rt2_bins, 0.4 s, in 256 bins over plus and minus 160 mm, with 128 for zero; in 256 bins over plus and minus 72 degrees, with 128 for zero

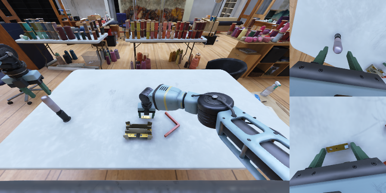R 558 -12 15, 0 0 -100, -3 -100 0, 80. L 544 551 248, 0 0 -100, 32 -95 0, 60. Base. Head 0 45. Camera 173 0 600, 71 0 -71, 0 -100 0

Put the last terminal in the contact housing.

0 128 128 126 128 128 127 70 128 128 128 128 128 128 115 128 128 128 128 128
